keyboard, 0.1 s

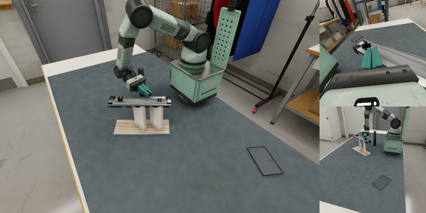R -56 516 709, 67 20 -71, -73 1 -69, 6. Camera 1482, 0 65 76, 100 0 0

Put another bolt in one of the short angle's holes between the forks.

> f1 x6
